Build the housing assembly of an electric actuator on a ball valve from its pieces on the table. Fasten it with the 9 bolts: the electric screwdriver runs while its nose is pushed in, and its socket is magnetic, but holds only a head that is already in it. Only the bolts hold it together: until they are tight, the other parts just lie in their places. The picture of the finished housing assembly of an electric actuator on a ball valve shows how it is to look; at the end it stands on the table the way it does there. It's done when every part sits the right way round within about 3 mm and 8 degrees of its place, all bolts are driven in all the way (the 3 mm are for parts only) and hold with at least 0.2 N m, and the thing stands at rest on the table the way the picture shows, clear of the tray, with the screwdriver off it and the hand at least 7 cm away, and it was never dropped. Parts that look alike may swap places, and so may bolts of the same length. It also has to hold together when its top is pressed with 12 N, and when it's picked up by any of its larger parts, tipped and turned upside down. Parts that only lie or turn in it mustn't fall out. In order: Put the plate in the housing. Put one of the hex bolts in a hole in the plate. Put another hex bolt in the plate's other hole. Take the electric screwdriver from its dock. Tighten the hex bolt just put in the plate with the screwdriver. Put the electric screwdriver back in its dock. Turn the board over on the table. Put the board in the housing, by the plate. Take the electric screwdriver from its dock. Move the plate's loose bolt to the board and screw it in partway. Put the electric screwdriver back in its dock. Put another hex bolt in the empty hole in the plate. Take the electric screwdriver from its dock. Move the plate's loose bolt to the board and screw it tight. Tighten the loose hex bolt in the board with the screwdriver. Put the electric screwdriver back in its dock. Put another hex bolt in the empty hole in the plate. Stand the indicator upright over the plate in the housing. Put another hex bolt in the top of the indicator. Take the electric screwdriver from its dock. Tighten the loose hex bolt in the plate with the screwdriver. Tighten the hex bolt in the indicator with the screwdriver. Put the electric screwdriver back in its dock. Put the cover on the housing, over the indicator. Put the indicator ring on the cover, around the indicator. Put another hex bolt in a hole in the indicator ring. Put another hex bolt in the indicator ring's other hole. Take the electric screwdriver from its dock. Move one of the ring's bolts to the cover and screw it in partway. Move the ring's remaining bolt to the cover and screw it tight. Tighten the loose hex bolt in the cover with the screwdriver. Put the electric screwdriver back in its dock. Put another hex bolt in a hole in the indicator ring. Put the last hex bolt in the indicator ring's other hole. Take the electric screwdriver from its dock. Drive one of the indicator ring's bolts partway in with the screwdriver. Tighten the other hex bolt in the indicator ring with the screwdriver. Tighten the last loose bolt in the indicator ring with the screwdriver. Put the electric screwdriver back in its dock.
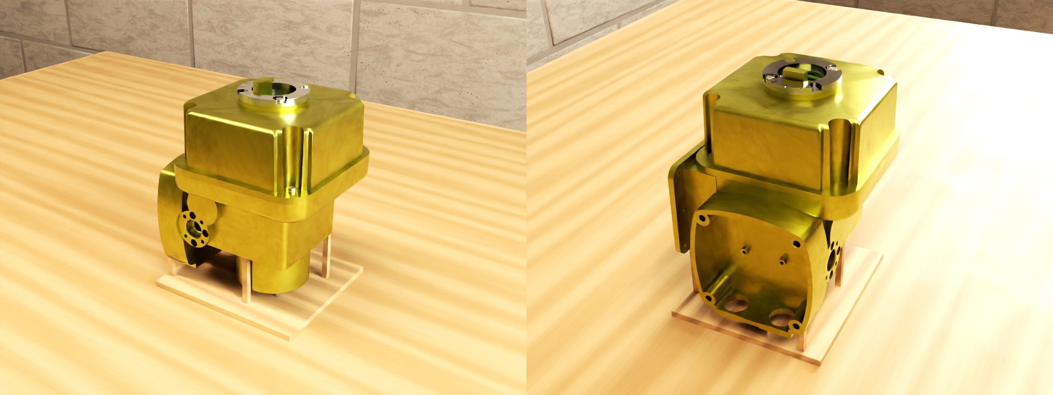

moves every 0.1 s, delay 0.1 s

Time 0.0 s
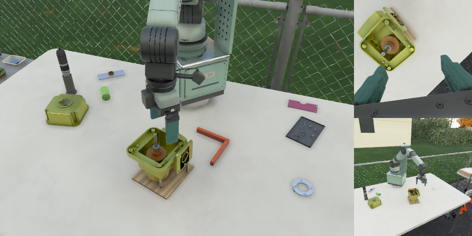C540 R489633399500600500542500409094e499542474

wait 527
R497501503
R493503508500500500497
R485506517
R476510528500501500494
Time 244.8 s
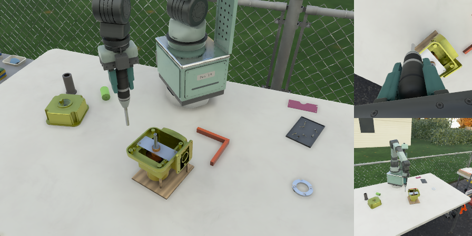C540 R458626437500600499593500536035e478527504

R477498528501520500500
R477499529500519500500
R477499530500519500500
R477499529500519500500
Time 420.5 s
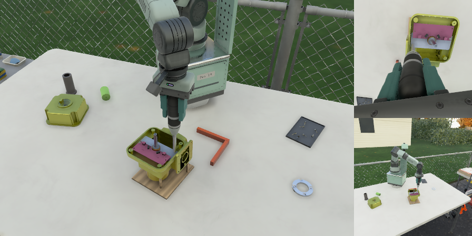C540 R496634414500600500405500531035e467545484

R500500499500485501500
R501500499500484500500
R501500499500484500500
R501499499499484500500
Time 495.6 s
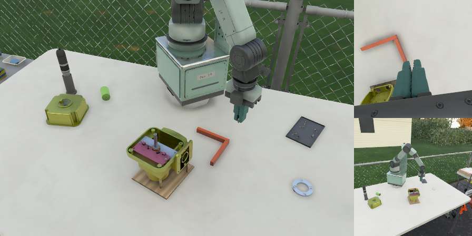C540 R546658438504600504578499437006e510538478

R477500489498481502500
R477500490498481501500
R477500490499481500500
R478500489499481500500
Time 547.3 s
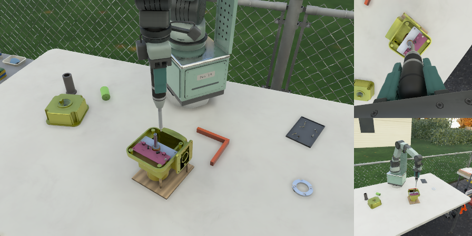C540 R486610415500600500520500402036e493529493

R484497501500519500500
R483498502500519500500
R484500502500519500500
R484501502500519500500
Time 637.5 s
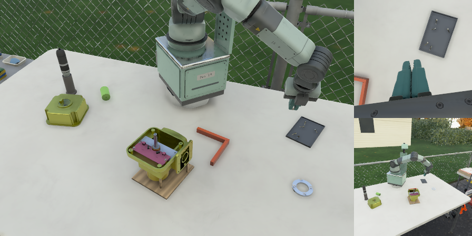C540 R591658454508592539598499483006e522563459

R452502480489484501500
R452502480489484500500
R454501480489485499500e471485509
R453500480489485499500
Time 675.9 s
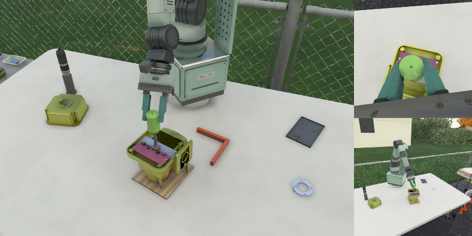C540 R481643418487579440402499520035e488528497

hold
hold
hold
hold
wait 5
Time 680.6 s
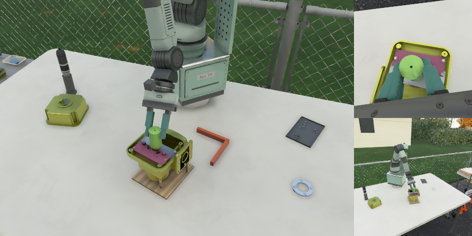C540 R482657417484575436403500524035e480538485

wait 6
R500501500
hold
R500501500
R500501500
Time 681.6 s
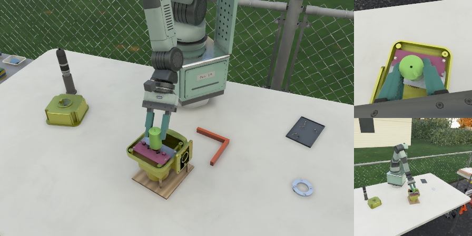C540 R482657417484575436403500524035e480538484

R500502500
hold
R500502500
hold
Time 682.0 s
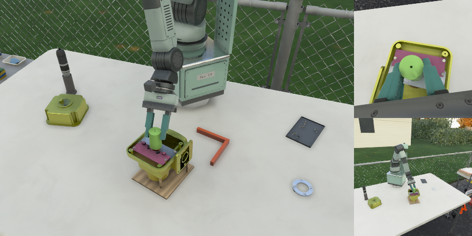C540 R482658417484575436403500524035e480538484

hold
R500502500
hold
hold
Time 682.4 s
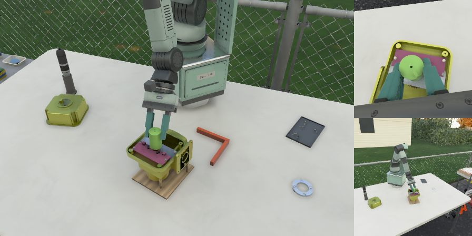C540 R482658417484575436403500524035e480538484

hold
hold
R500501500
hold
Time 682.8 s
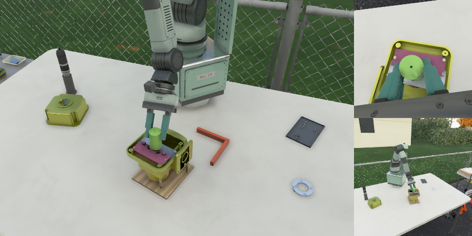C540 R482658417484575436403500524035e480539484

R500502500
hold
hold
R500500500
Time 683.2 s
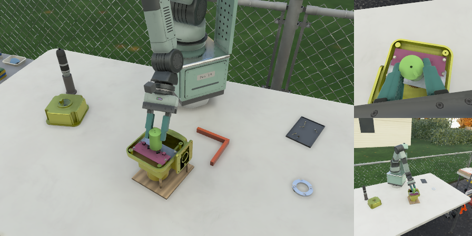C540 R482659417484575436403500524035e480539483

R500501500
R500502500
hold
hold
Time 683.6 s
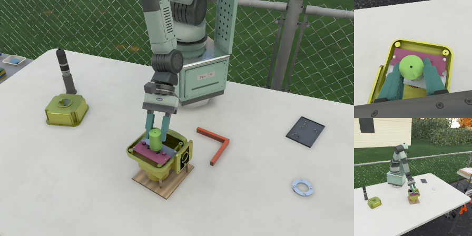C540 R482659417484575436403500524035e479540483

hold
hold
hold
Re454515511
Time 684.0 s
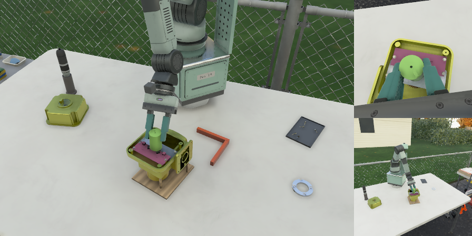C540 R482659417484575436403500524035e479540483

hold
R500501499
hold
R500502500
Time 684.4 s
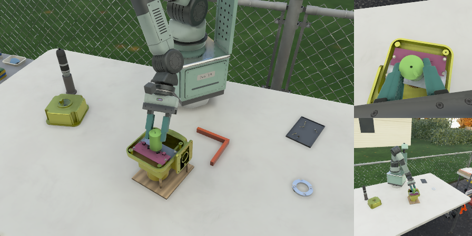C540 R482660417484575436403499524035e468544486

R500502500
hold
hold
R500502499
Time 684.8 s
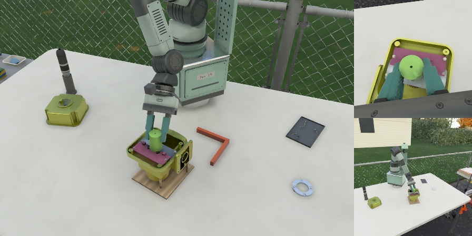C540 R482660417484575436403500524035e467544485

hold
hold
hold
hold
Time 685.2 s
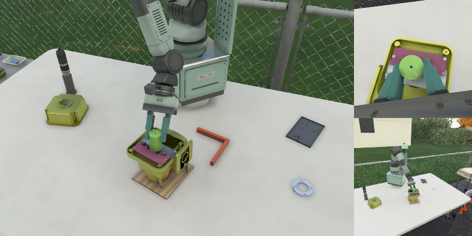C540 R482660417484575436403499524035e467544485

hold
hold
hold
Re483510502
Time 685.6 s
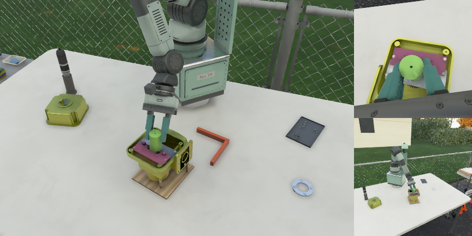C540 R482660417484575436403499524035e467544485

R500502500500500500515
hold
hold
R500501499
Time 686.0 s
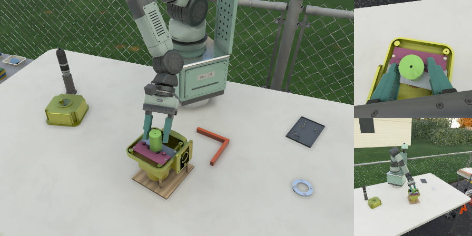C540 R482661417484575436403499524050e463546486

hold
hold
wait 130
R501497502
R501494505
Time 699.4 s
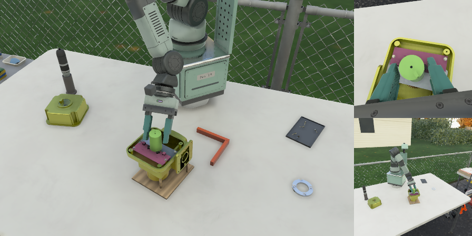C540 R482661417484575436403499524050e463547486

R502488510
R503483515501500500503
R506478515501497500500
R509475513501493499500
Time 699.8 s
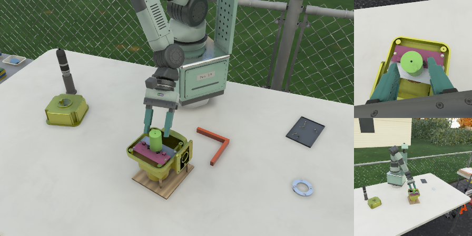C540 R483656421484575436403499524050e465542490

R516477510502488499494
R523481508502483500493
R530489509503481500500
R534495510503481500500
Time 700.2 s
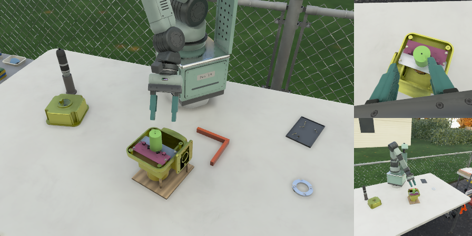C540 R489647425494577436400500508046e470532500

R536499512503481500500
R537501513503480500497
R536501512503481500507
R538501512503480500500
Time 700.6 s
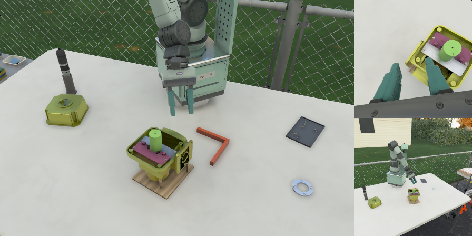C540 R504646430511580441402499480043e472530502

R537501512502481501500
R538501513502480501500
R538500514503480501500
R537500513503481501496
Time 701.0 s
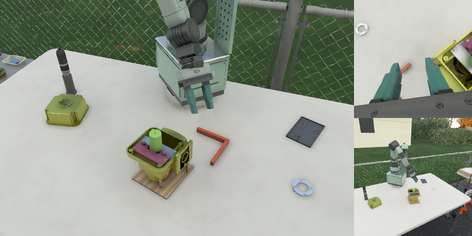C540 R520646435526582449411499454043e475530500

R536500512502481501500
R536500512502480501495
R536500512502480502500
R536500513502481502500
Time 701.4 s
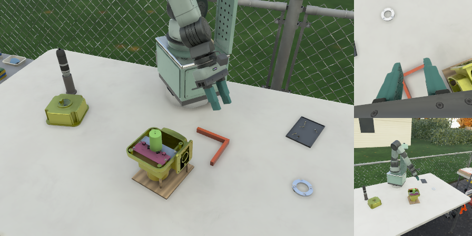C540 R535646440537584461428500431038e480530497

R536501513502481502500
R536501514502480502500
R535502514501481502500
R535502514501481502496
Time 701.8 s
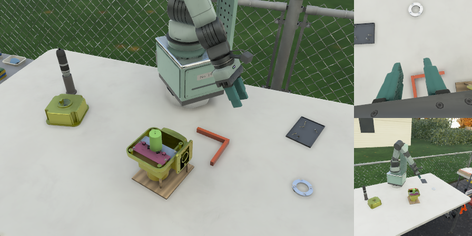C540 R550646446544586475450500413038e488530493

R536501514501480503500
R535499513501480503500e522503490
R534499513501481502500
R533500512501481502497
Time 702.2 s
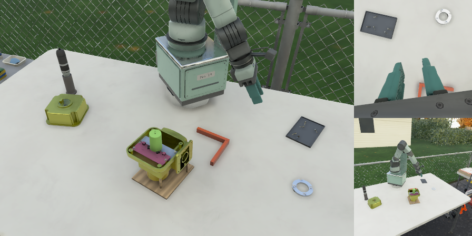C540 R565647451545588489477499403034e498531488

R534501513500481503500
R534501513500481503500
R533501513500481502500
R532500513500481502500
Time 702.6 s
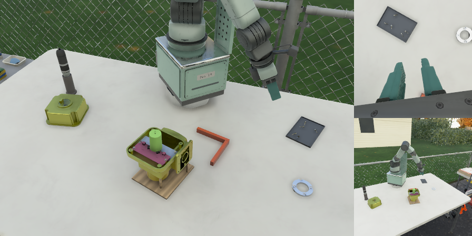C540 R579647457543590502504500400031e508533484

R532500512499481503500
R534500511499481503496
R534500512499481502500
R533500513499481502495
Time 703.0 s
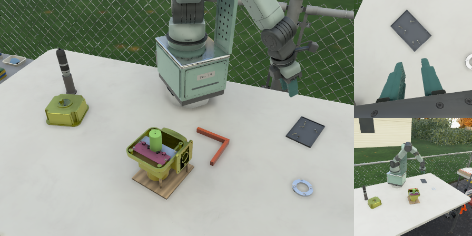C540 R593647462537592512532500405031e519536481

R533501512499481502500
R533503510499480502500
R530508509498480502500
R527511509498481502500e525521489
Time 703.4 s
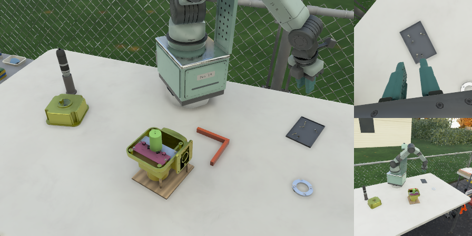C540 R607648466530593521557500418026e530542477

R523516509498481502503
R520519508498481502500
R516524507498481502500
R514528506498480501496
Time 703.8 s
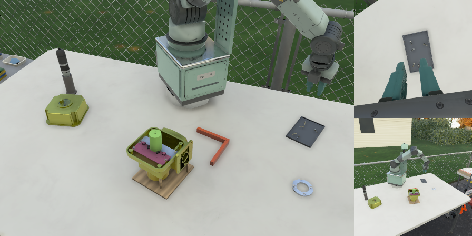C540 R617654470520595525578500437028e540551473

R511531504497481501500
R510533504497481501500
R509535504497481501500
R509535504497481501500
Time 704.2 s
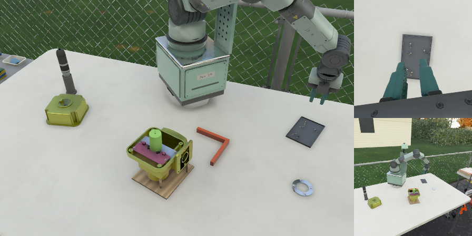C540 R622666472511596526592500461024e550563470

R510534504497481500500
R511534504497481500500
R511535503497481500500
R511534503497481500500
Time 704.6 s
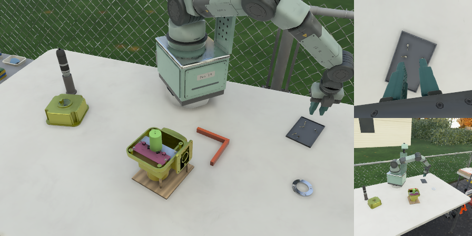C540 R626681473503597524599500488024e560575470

R509530502498483500500e515531502
R508524502498487500500e509527500
R505518500498492500500
R502513500
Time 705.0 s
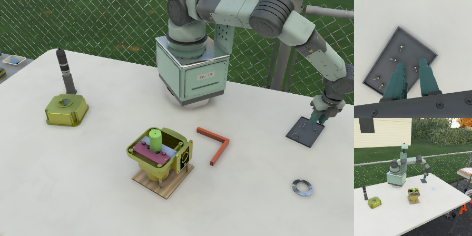C540 R630694474497598521599500513024e566588470

R500507499500499499500
hold
R500500500500500500500
hold
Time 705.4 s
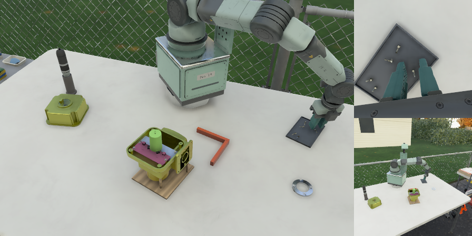C540 R630697474497598521599500516024e567591470

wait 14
R500500500500500500496
hold
R500501500500499500489
R500503500
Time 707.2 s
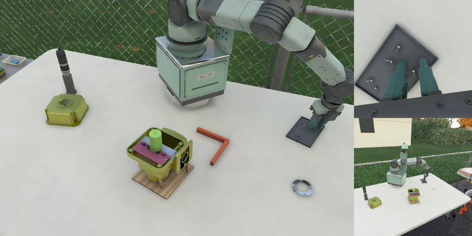C540 R630697474497598520599500516020e567591471

R499504501500499500500
R499504500
R499503500
R500503500
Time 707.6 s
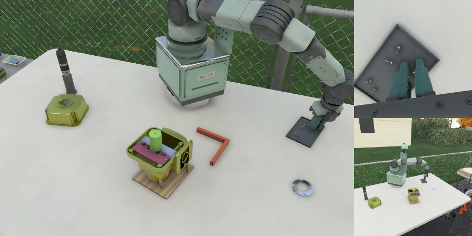C540 R630699474496598520598500517013e568592471

hold
R500502500
R500502500
R500503500
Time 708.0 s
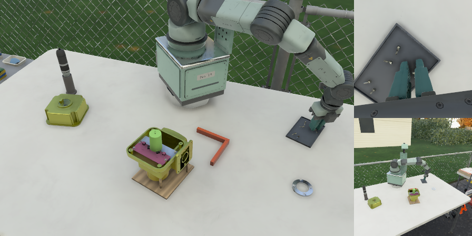C540 R630700474496598520598500517013e568593471

R500502500
R499502500
R500500500
hold
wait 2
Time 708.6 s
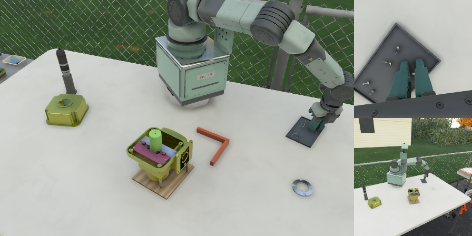C540 R630700474496598520598500517013e568593471

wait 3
R500500500500500500487
hold
R499500500
hold
hold
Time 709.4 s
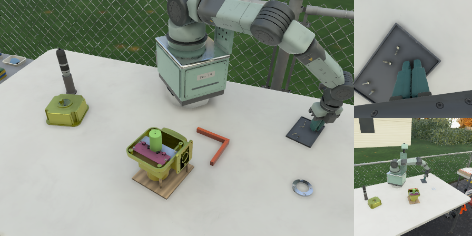C540 R630700475496598520598500517006e568593471

hold
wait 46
R500496500
R500489500
R498480500502498500500
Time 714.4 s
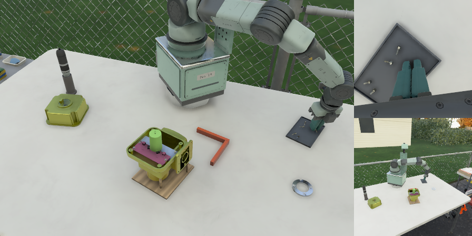C540 R630699474496598520598500517006e568593471

R494471498506494501500
R489462496510490503500
R485457496513488504500
R483454497514487505500
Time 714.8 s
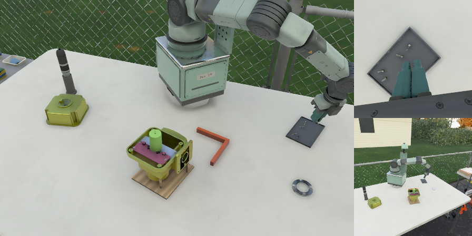C540 R627686474492595529596500527006e564588469

R482454498514487506500
R482453498513487506500
R483453498513486507500e498497499
R481455497513486507500
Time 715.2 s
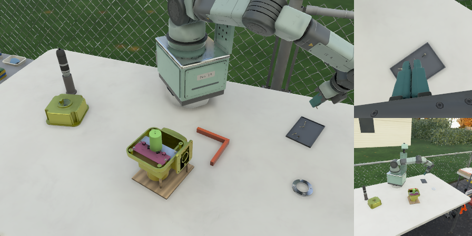C540 R619666472478587544590500544006e560584466

R477458495513486508500
R472463492511486509500
R467470490510486509500
R460477487509485509500
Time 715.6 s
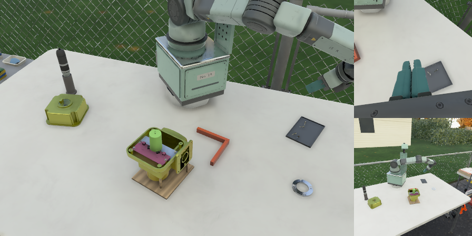C540 R609650470460576551579500561006e559583467

R454484484509485509500
R449490481508484509500e487491495
R448496479507485509500e490485500
R446498478506484509500e494480504
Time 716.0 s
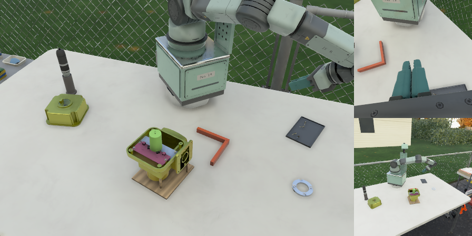C540 R590644463441564549564500577006e555580464

R446498478505484509500e496478507
R446498478505484509500e499478509
R445498478504484510500e502479512
R448498479503485509500e502480512
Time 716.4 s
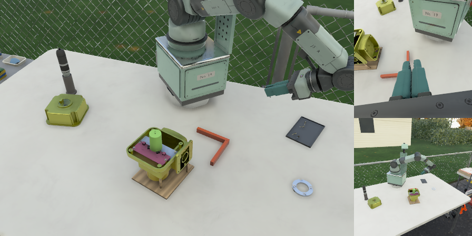C540 R567643454423551539545500589006e552571467

R447498478503484509500
R448498478502484508500
R447498477501484507500
R448498476501484505500
